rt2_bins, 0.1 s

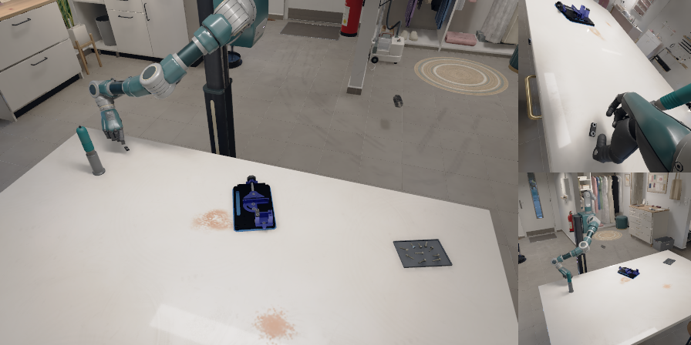R -367 -405 46, 4 2 -100, 67 -74 1, 22, tips 16 21 106, 17 73 107, 6 44 68, -10 41 61, -21 40 55. Base. Camera 547 -1306 886, -24 71 -66, 95 32 0

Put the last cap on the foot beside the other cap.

0 128 128 124 128 130 136 193 128 128 128 128 128 128 128 128 128 128 128 128 128 127 129 128 128 128
